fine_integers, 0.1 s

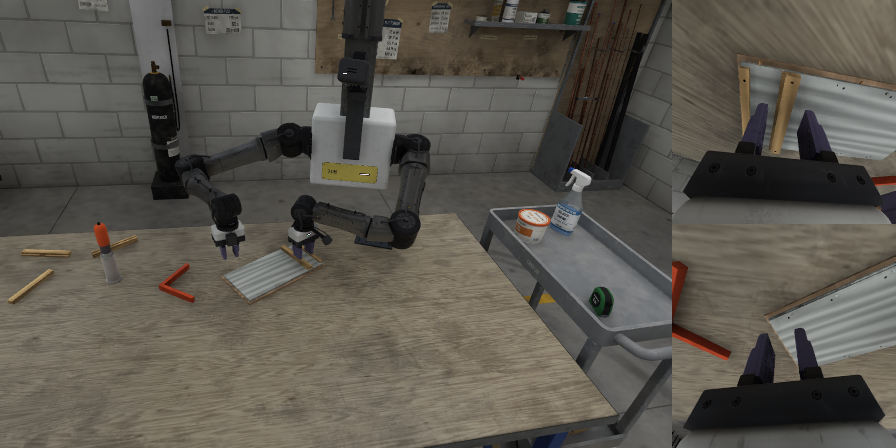R 446 -370 96, 1 -1 -100, -52 85 -1, 28. L 364 -135 66, 0 1 -100, 73 -68 -1, 39. Base. Camera 1576 2 969, -84 -2 -54, -7 100 6
44616,-36979,9640,-8557,30173,-111,2780,36360,-13536,6601,-28729,-12454,-28,3919,0,0,0

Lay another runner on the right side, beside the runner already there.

44541,-37320,9640,-8431,30208,-107,2780,36359,-13534,6604,-28747,-12459,-30,3919,3,-5,-2
